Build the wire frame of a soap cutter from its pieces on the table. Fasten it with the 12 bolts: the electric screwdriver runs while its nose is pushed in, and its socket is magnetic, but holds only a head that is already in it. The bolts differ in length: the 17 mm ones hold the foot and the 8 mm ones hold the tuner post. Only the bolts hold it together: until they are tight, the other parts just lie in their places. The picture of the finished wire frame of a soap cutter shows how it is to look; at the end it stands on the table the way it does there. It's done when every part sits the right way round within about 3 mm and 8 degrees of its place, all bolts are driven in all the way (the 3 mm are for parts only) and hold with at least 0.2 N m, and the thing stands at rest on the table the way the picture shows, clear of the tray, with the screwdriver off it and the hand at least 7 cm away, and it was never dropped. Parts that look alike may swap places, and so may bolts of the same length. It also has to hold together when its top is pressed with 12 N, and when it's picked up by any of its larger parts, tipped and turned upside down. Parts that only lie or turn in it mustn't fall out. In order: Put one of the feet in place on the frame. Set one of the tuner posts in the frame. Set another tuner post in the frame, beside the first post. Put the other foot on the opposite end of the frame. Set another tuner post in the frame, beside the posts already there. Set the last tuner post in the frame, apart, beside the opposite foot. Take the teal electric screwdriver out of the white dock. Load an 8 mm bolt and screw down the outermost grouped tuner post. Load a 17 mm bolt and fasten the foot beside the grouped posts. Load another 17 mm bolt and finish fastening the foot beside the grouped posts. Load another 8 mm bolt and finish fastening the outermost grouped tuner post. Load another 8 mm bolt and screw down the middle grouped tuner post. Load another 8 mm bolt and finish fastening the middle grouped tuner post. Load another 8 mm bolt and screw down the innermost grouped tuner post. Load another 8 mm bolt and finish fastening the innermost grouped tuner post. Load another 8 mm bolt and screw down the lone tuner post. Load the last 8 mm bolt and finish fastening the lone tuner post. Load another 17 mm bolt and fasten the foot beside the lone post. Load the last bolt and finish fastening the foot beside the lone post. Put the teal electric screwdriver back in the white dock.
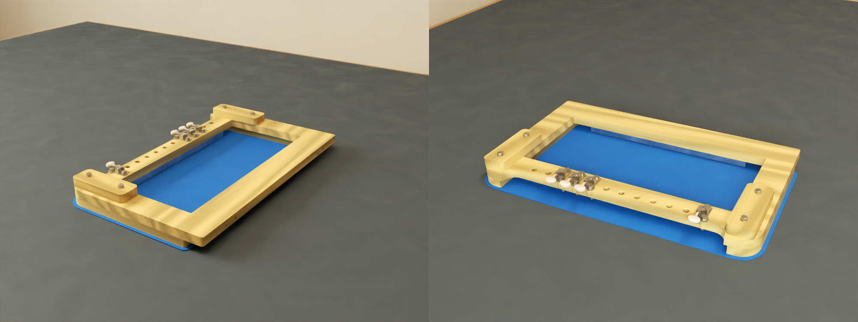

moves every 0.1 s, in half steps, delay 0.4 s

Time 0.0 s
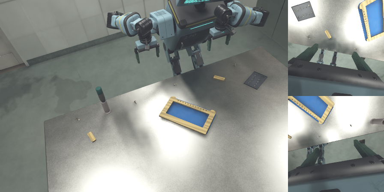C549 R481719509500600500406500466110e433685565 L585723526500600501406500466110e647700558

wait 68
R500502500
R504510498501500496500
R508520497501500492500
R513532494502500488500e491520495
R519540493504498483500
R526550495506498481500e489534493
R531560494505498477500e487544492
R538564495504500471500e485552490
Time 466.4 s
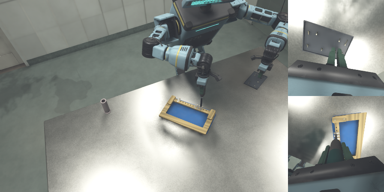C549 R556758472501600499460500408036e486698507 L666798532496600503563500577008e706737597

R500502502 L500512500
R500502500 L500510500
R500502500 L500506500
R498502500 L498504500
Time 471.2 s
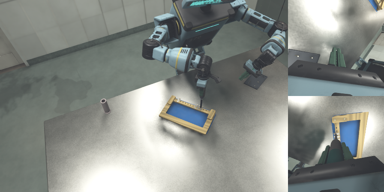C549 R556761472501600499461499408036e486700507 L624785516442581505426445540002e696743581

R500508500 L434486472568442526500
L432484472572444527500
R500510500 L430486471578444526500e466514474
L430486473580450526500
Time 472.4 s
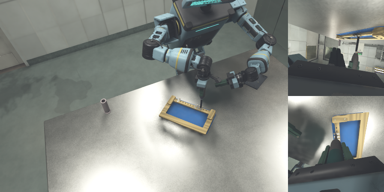C549 R556762472501600499461499408036e486700507 L580778500406534502495493400002e674753564

hold
hold
hold
hold
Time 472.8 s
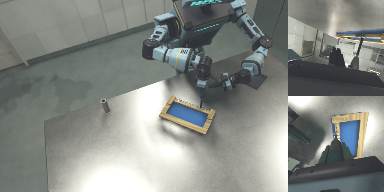C549 R556762472501600499461499408036e487700507 L571779499405531502498500400002e668756561

hold
hold
hold
hold
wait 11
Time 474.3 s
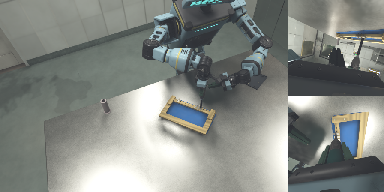C549 R556762472501600499461499408036e487700507 L571779499405531502498500400002e668756561

hold
hold
hold
hold
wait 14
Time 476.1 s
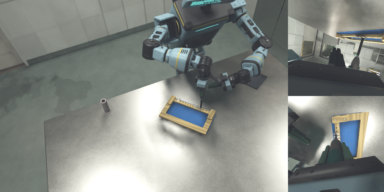C549 R556762472501600499461499408036e487700507 L571779499405531502498500400002e668756561

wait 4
R500504500500498500500
R500500500500494500500
R500496500500494500500
R498492500500494500500
R500488500
R500484500
hold
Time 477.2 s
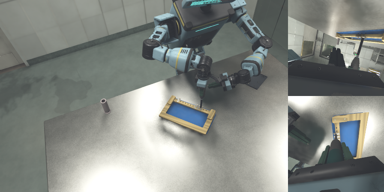C549 R556762472501600499462499407036e487700507 L571779499405531502498500400002e668756561

L500500500
hold
hold
hold
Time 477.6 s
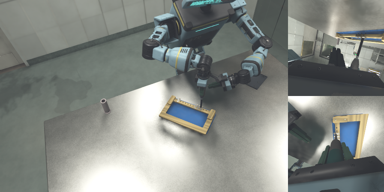C549 R556760472501600499465500406036e486700507 L571779499405531502498500400002e668755561

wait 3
R500492502
R502482504500494500500
R506470513498482500500
R513462523496468501500e501478506
R519454536492450501500
R522448546490432503500
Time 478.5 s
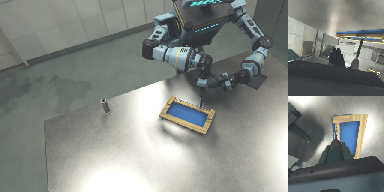C549 R556759472501600499465500406036e486700507 L571779499405531502498500400002e668755561

R526444557489418505500e505472509
R528440563489410507500
R531442567489410509500
R532450564489418509500e521468505
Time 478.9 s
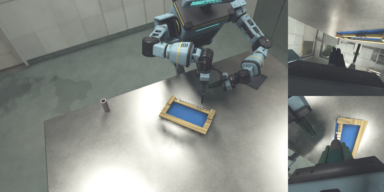C549 R559752477501600496488496401036e486696508 L571779499405531502498500400002e668755561

R530468563491436509500
R526482559495456507500
R523498553499476504500
R520502542
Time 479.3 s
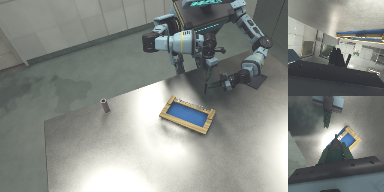C549 R564740490500599488550490414036e488690509 L571779499405531502498500400002e668756561

R513504526500498500500
R506502515
R501500508
R501500506
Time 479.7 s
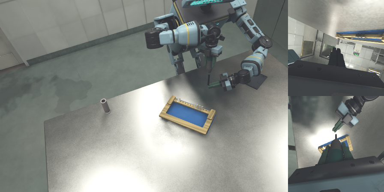C549 R570736502500599484577490437036e493686510 L571779499405531502498500400002e667755561

hold
hold
hold
R500498502
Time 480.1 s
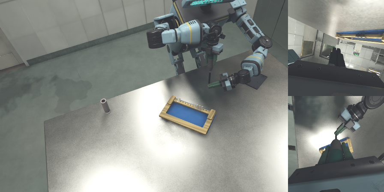C549 R572737506500599483578489438036e495685510 L571779499405531502498500400002e667755561

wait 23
R500500498
R498502496
R495506495
R493508495e492500503
R493508495
R496504499
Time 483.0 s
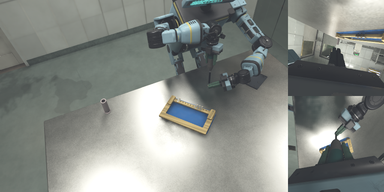C549 R572737507500599484578490438036e495686509 L571779499405531502498500400002e668755561

R498504498 L500498500
R500504498
R500502498
R500500498
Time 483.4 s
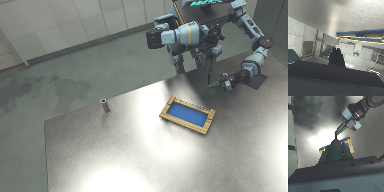C549 R571739506500599484578490438036e494686510 L571779499405531502498500400002e668756561

R501498492506504499500
R500498482514510498500
R499498476518516498500
R499498476520520497500
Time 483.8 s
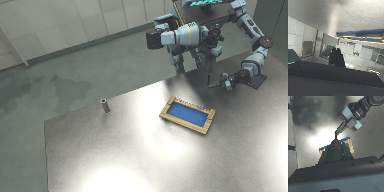C549 R571740505500599484578490438036e494687509 L571779499405531502498500400002e668755561

R500498482516528498500
R501498490510538499500
R499498496504546499500e499490504
R500498500502550500500
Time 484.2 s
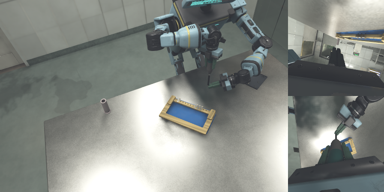C549 R571740502500600492573495432036e494689509 L571779499405531501499500400002e668755561

R500500502500550500500 L500498500
R500500502500552500500
R500498500500554500500e499486506
R500498500500554500500
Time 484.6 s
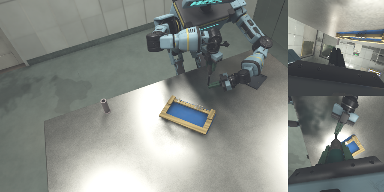C549 R571740499501600500552500415036e494689508 L571779499405531502498500400002e668755561

R500498500500552500500
R500498500500550500500e499488506
R498498500500552500500
R498496502500552500500
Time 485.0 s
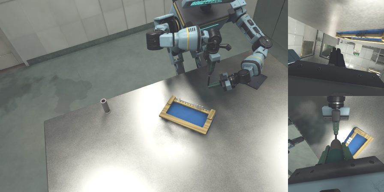C549 R571740499501600500511500401036e494686510 L571779499405531502498500400001e668755561

R498498502500540500500e498504498
R500498500500524500500
hold
R500498500500498500500
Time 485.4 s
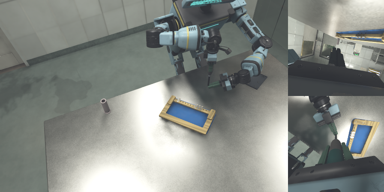C549 R571740499501600499472500404036e493684511 L571779499405531502498500400002e668755561

R500496500500494500500
hold
R500496500
hold
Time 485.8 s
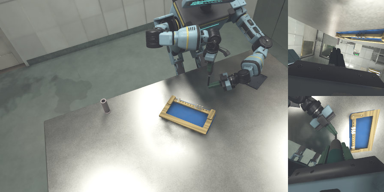C549 R570740499501600499458500409036e493685510 L571779499405531502498500400001e668755561

hold
hold
hold
hold
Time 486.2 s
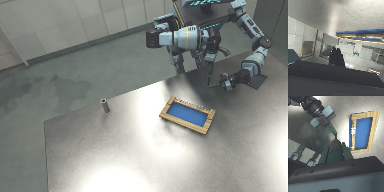C549 R570740499501600499460500408036e493686510 L571779499405531502498500400001e668755561

hold
hold
hold
hold
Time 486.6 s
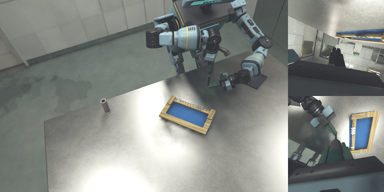C549 R571740499501600499460500408036e493686510 L571779499405531502498500400002e668755561

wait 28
L500502500500500500514
L500502500500500500507
hold
hold
L500498500
R500494500 L508496501
R498490498 L518494500500500498500
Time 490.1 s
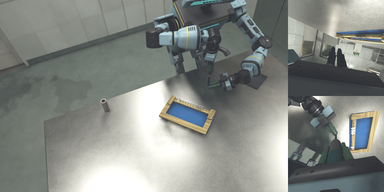C549 R570740499501600499460500408036e493685510 L571779499405531502498500400008e668755561

R493488493 L536492501498500496500
R486490484 L551492504495500493500
R476502467 L570498509488500483500e553468519
R466516452 L584504513478502473500
R454530437 L597514518470506457500
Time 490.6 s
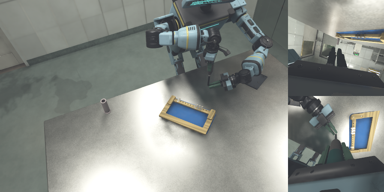C549 R570739499501600499460500408036e493685510 L573778499405532501499500400008e669755561

R448536428 L602520523465508448500
R448542428 L606522527464512442500e561424535
R453542433 L610524528466514438500
R463540444 L617524529468518436500
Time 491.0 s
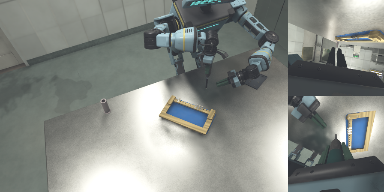C549 R564740491501600499460500408036e488690510 L590778501411546497497488401008e683746567

R472538457 L621524531471522433500e539436537
R483534474e496514499 L621520529475524433500
R490528487 L616516527481524434500
R499512496 L614514526485524433500e515458522
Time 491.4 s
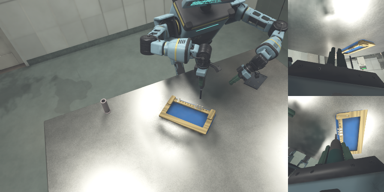C549 R555749478501600500460500408036e483695509 L610783506434574489481469407008e693734573

R502506500 L612514524490526435500
R502502500 L602518523494524438500
R502500500 L587522521497520446500e503484506
L565530516499514460500
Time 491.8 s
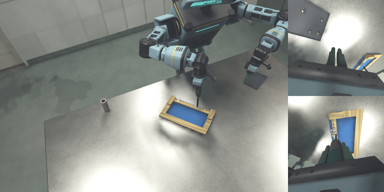C549 R550757471501600499460500408036e482700509 L638787513478595479447471420008e700720582

L542534511501508476500
L521530505502504488500
L506522501
R500498500 L500512500
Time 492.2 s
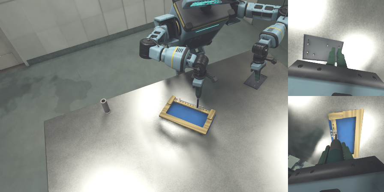C549 R551758471501600499460500408036e482700508 L657791517512596475428491431008e702717585

hold
hold
hold
hold
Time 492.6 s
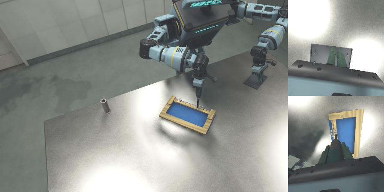C549 R551758471501600499460500408036e482700508 L663797518522594475425500434008e701719584

hold
hold
hold
hold
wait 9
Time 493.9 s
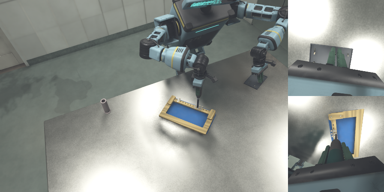C549 R551758471501600499460500408036e482700508 L663797518522594475425500434008e701719584

hold
hold
hold
hold
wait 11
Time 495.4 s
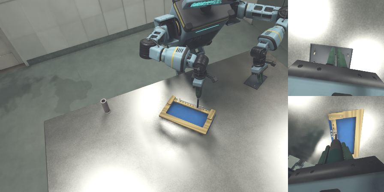C549 R551758471501600499460500408036e482700508 L663797518522594475425500434008e701719584

hold
hold
hold
hold
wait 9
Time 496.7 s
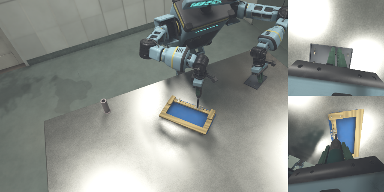C549 R551758471501600499460500408036e482700508 L663797518522594475425500434008e701719584

hold
hold
hold
hold
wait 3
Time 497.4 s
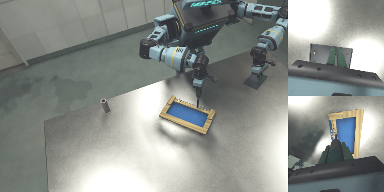C549 R551758471501600499460500408036e482700508 L663797518522594475425500434008e701719584

hold
hold
hold
hold
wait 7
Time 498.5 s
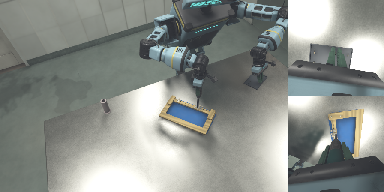C549 R551758471501600499460500408036e482700508 L663797518522594475425500434008e701719584

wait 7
R500498500
R500500500 L500504502
L498506500
R502502500 L498510500
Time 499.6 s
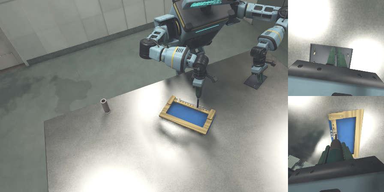C549 R551758471501600499460500408036e482700508 L663797518522594475425500434008e701719584

R502502500 L498512500
R502502500 L498514502
R500502498 L498510500
R500504498 L500506500
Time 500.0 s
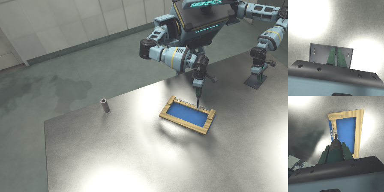C549 R551758471501600499460500408036e482700508 L663798518522594475425500434008e701719584

hold
R500500500 L500502500
R500500500 L500502500
hold
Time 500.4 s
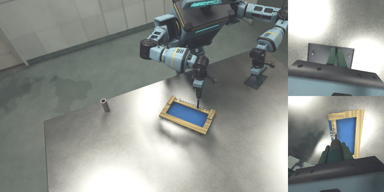C549 R551759470501600499460500408036e483701508 L662801518522594475425500434008e701721583

R500500500 L500502502500500500493
hold
hold
hold
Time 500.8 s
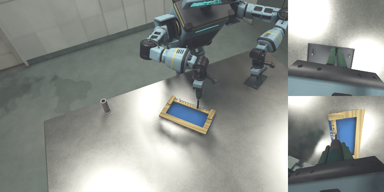C549 R551760470501600500460500408036e483701508 L662801518522594475425500434007e701721583

L502502500
hold
hold
hold
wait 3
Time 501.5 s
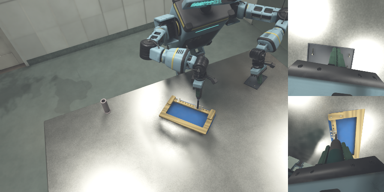C549 R551760470501600499460500408036e483701508 L662801518522594475425500434001e701721583

hold
hold
hold
hold
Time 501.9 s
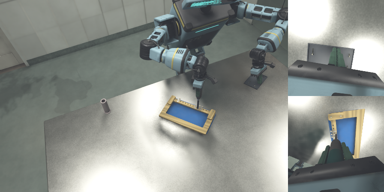C549 R551760470501600499460500408036e483701508 L662801518522594475425500434001e701721583

hold
hold
hold
hold
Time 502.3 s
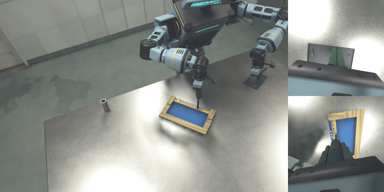C549 R551760470501600499460500408036e483701508 L662801519522594475425500434002e701721583

hold
R500500500 L500498502
R500502502 L500490502
L498474500
L490462497499496506500
R500498500 L467454492496490517500
L442454489496482529500e498486496
L417466482497472543500
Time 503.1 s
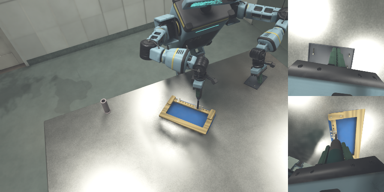C549 R551760471501600499460500408036e483701508 L663800519522594475425500434002e701721584

L396476477497466553500
L386484476499464559500e487520477
Re502496500 L384484477504464560500
L384482475508464560500
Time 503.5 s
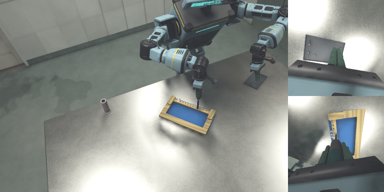C549 R551761471501600499460500408036e483702508 L654790517510596474433487427002e701718584

L386482474512464561500
R500502502 L386486478516466560500
L386480478520468560500
L387478480526472559500e468546470
